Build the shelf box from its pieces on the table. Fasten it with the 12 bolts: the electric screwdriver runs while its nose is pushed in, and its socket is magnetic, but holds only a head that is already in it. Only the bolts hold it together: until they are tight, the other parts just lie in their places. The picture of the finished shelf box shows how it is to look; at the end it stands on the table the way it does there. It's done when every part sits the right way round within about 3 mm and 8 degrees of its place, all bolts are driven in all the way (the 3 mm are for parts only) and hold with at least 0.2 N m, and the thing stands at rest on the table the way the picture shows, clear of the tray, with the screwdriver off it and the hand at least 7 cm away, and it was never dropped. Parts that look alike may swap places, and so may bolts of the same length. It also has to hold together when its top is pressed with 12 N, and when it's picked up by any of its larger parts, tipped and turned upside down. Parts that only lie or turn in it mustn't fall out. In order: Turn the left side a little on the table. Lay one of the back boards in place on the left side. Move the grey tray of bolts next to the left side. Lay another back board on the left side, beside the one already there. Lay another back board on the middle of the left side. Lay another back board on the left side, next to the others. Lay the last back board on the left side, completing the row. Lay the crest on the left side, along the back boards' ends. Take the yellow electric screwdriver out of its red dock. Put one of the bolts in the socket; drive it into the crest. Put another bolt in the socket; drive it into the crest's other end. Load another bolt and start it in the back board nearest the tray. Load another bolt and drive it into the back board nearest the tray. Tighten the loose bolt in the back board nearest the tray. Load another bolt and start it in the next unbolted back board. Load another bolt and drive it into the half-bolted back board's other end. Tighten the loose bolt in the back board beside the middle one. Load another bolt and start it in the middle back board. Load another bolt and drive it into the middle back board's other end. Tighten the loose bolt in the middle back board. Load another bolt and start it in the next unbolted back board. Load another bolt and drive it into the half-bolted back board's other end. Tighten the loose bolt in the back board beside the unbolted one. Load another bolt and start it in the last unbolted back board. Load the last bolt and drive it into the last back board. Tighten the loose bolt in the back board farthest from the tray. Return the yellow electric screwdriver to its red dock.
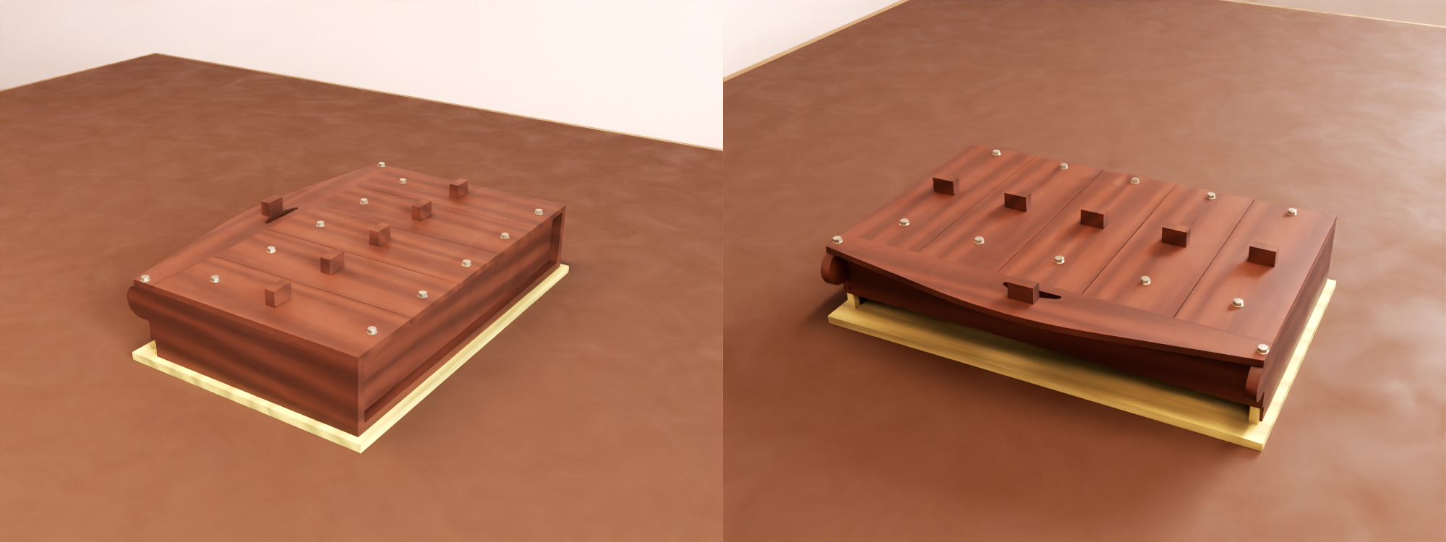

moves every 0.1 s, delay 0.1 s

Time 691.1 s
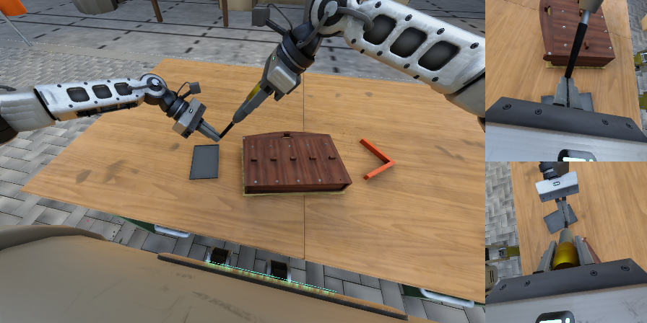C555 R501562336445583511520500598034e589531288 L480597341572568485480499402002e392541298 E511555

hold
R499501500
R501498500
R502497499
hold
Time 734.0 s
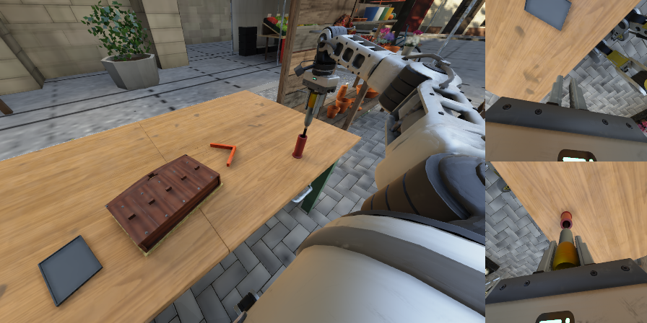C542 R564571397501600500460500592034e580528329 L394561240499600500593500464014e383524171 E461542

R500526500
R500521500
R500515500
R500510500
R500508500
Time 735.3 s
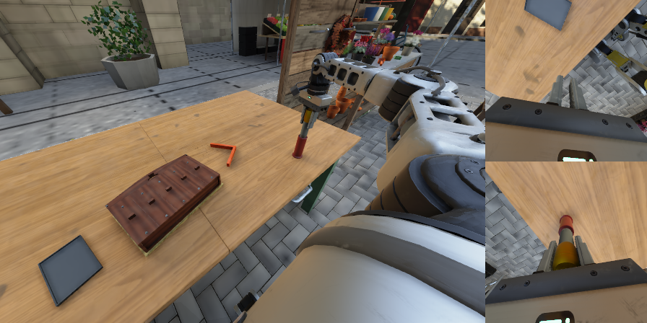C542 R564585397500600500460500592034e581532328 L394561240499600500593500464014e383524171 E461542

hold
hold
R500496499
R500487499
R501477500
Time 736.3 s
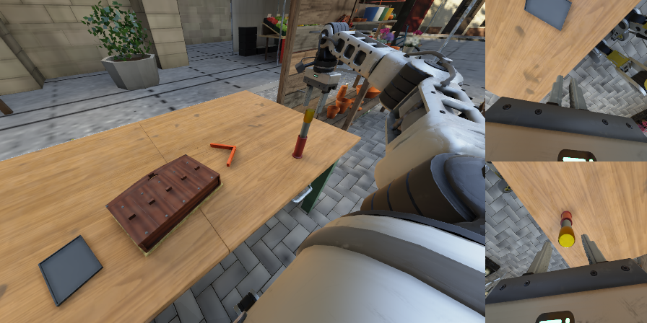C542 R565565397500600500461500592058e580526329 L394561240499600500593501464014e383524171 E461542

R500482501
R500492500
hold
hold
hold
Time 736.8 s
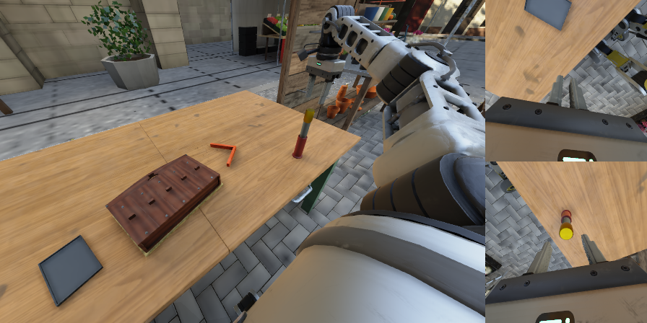C542 R565559397500600500461500592058e577524330 L394561240499600500593500464014e383524171 E461542

hold
hold
hold
hold
hold
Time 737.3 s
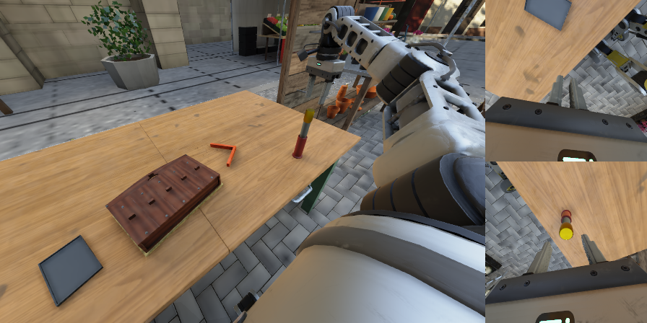C542 R565559397500600500461500592058e577524330 L394561240499600500593500464014e383524171 E461542

done
